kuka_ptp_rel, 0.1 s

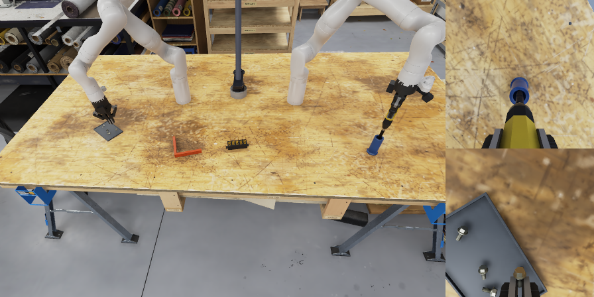R joints -27 42 40 104 -36 52 -72, 331 -663 69, -1 10 -100, -39 92 9, 4. L joints -41 29 -3 79 1 71 -20, 453 646 244, 0 0 -100, 84 -54 0, 31. Camera 1360 70 965, -68 -10 -73, -8 99 -5

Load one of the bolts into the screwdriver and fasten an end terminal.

R: PTP_REL {A1 -0.34, A2 -0.90, A3 -2.22, A4 0.01, A5 1.61, A6 1.39, A7 4.99}
R: GRIP(0.0)
L: PTP_REL {A1 0.58, A2 -1.11, A3 -0.21, A4 -0.51, A5 0.03, A6 1.60, A7 -0.02}
L: GRIP(20.9)
